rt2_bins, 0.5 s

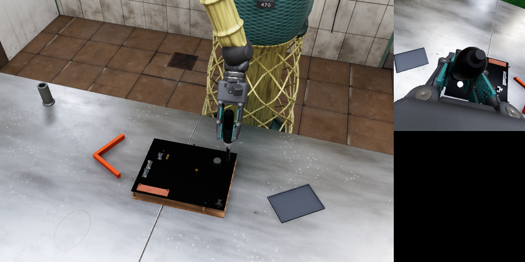R 675 -87 980, 64 -2 -77, -12 -99 -7, 29. Base. Camera 1410 -82 1762, -68 -9 -73, -13 99 0

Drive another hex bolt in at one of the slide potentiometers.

0 135 209 104 120 128 200 255 128 128 128
